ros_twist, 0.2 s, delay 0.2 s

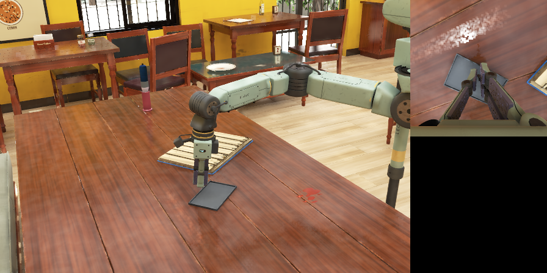R 804 -244 51, 10 -3 -99, -39 -92 -1, 6. Base. Camera 1226 836 690, -35 -85 -39, -92 40 -5

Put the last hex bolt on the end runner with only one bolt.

twist: {linear: {x: -0.044, y: -0.050, z: 0.001}, angular: {x: 0.02, y: 0.02, z: 1.22}}
gripper: {position: 0.000}
cmd_vel: {linear: {x: 0.000, y: 0.000}, angular: {z: 0.00}}
